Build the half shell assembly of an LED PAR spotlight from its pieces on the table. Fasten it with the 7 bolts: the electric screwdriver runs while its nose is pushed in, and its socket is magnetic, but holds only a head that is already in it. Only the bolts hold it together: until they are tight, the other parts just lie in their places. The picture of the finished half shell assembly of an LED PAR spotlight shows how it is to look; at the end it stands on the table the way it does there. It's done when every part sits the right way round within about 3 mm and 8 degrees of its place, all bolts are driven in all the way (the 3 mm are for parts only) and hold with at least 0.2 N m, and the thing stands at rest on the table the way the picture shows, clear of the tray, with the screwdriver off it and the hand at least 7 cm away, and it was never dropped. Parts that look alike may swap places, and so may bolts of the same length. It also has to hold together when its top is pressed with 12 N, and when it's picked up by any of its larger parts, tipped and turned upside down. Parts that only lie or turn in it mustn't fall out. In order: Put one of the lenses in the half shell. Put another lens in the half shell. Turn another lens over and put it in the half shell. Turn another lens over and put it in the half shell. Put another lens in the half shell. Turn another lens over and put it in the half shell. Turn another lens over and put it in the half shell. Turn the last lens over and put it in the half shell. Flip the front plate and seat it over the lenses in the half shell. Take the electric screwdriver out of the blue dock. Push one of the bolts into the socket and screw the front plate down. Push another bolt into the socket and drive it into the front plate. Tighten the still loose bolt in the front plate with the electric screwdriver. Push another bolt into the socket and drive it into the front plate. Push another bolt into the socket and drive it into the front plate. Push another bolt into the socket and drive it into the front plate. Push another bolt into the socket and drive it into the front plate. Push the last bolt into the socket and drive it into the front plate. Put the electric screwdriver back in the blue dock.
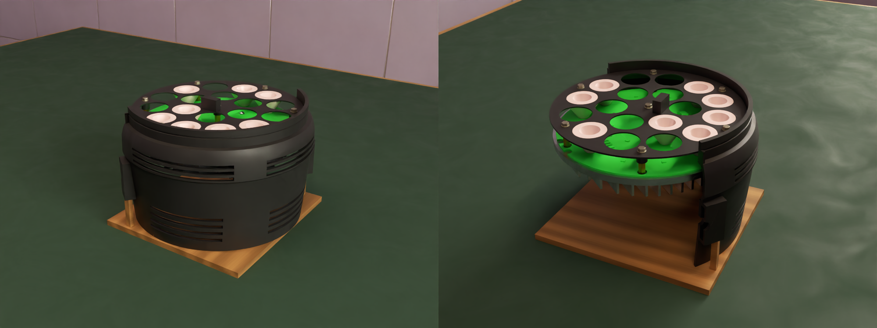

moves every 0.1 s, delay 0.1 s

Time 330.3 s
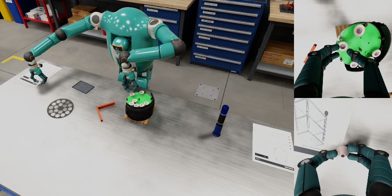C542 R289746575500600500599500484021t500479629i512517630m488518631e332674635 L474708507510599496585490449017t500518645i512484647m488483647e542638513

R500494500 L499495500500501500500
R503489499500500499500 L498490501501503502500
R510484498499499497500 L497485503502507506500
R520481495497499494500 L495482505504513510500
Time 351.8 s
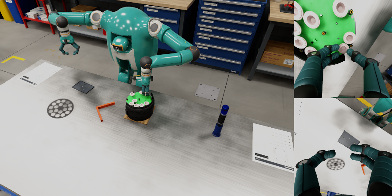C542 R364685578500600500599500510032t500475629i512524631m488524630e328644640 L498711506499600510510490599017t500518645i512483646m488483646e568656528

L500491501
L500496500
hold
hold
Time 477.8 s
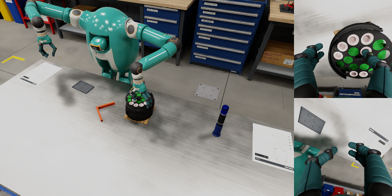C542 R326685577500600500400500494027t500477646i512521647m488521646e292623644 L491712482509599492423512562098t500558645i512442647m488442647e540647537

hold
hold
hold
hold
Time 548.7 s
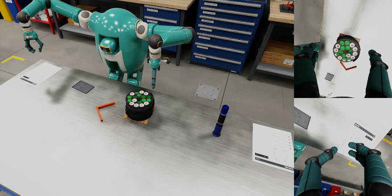C542 R305680584500600500400500494027t500477646i512521647m488521646e318620657 L515672491502599512484512402126t500575645i512426647m488426647e564631537

B490537500
B490537500
B490537500
B490537500
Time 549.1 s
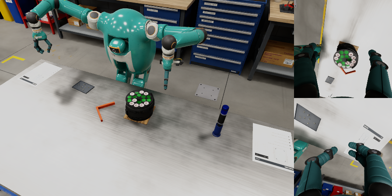C542 R322680581500600500400500494027t500477646i512521647m488521646e335620655 L532672488502599512484512402126t500575645i512426647m488426647e580631535

B491536500
B491533500
B492531500
B493527500
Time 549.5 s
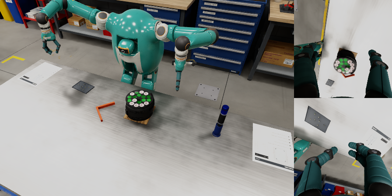C542 R337680579500600500400500493027t500477646i512521647m488521646e349620652 L547672486502599512484512402126t500575645i512426647m488426647e595631532

B494524500
B494520500
B496516500
B497511500
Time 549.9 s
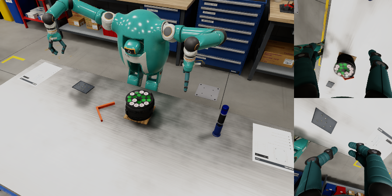C542 R346679577500600500400500493027t500477646i512521647m488521646e359620651 L556672484502599512484512402126t500575645i512426647m488426647e604631531

B498506500
hold
hold
hold
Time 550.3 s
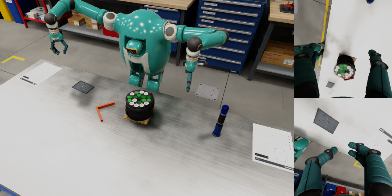C542 R347680577500600500400500493027t500477646i512521647m488521646e360620651 L558672484502599512484512402126t500575645i512426647m488426647e606631531

R500500500
hold
hold
hold
hold
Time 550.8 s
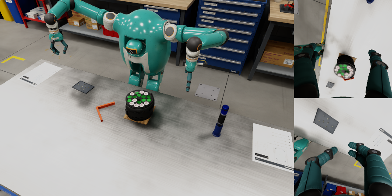C542 R347680577500600500400500494027t500477646i512521647m488521646e360620651 L558672484502599512484512402126t500575645i512426647m488426647e606631531

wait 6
L500502502502498501500
L500505505505496501500
L499508509508494502500
L499510512511492503500e501499501
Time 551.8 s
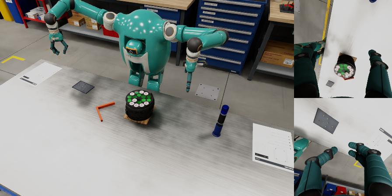C542 R347680577500600500400500494027t500477646i512521647m488521646e360620651 L558673485501599515487515402126t500575645i512426647m488426647e606631531

L499511514513489503500
L498511517516486503500
L497515520520483503500e501502501
L497510520521481503500
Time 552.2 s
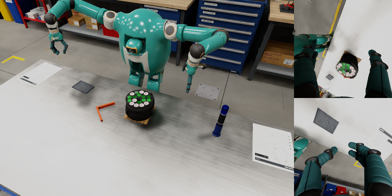C542 R347680577500600500400500494027t500477646i512521647m488521646e360619651 L556678493491592537504537407126t500575646i512426647m488426647e606632531

L497507520523478503500
L497505519526475503500e502498503
L496504517528473502500
L496501512529472501500
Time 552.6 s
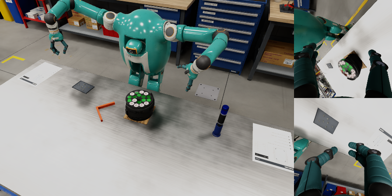C542 R347680577500600500400500493027t500477646i512521647m488521646e360620651 L554681502470574560530568433126t500575646i512426647m488426647e607632533

L497499507531470501500
L499497501532469501500e502499504
L502495495532467500500
L504495488533467499500
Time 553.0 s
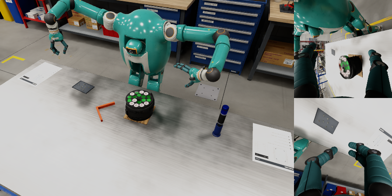C542 R347680577500600500400500494027t500477646i512521647m488521646e360621650 L553680505439542567548587489126t500575646i512426647m488426647e608632534

L510494482533466500500
L515498477533466501500
L521498472532467501500
L527499469530467501500
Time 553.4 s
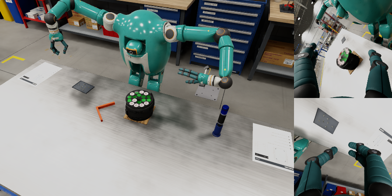C542 R347680577500600500400500493027t500477646i512521647m488521646e360620651 L557677496410515542537576553126t500575646i512426647m488426647e610632537

L534500467529467502500
L540500468527468503500
L546501470524470504500
L549500473521471505500
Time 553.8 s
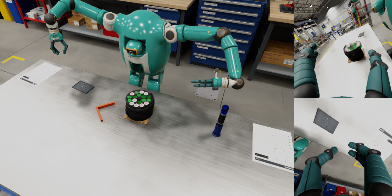C542 R347680577500600500400500494027t500477646i512521647m488521646e360620651 L572677481400502498499546589126t500575646i512426647m488426647e612632539

L551499476519472506500
L551497480516474506500
L550496483513476505500
L548495487511479505500
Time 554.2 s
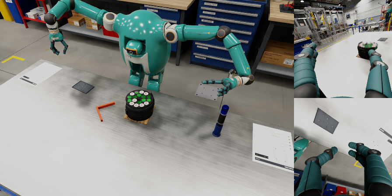C542 R347680577500600500400500494027t500477646i512521647m488521646e360620651 L595676470408500460460519590126t500575646i512426647m488426647e613630542

L544494491509481505500
L539493494506484505500
L534493495505486504500
L528494497504489504500
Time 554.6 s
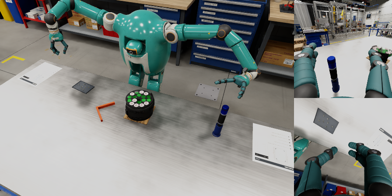C542 R347680577500600500400500494027t500477646i512521647m488521646e360620651 L612674467421500439439507579126t500575646i512426647m488426647e613630543

L522494498502491503500
L515496499501494502500
L508498500501497501500
hold
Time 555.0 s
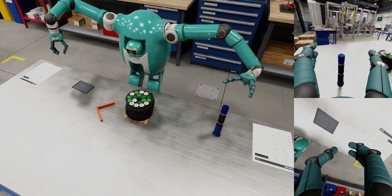C542 R347680577500600500400500494027t500477646i512521647m488521646e360620651 L622671465430500429429500570126t500575646i512426647m488426647e613629543

hold
L500500499
hold
hold
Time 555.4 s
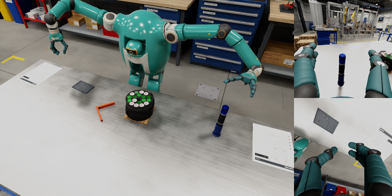C542 R347680577500600500400500493027t500477646i512521647m488521646e360620651 L623671465430500429429500570126t500575646i512426647m488426647e613629543

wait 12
L500502500500499500500t500499500i500501500m500501500
L499506500t500494502i500504501m500505501
L497513501500498500500t500488504i500509503m500509503
L495522501500497500500t500479505i500516504m500516504
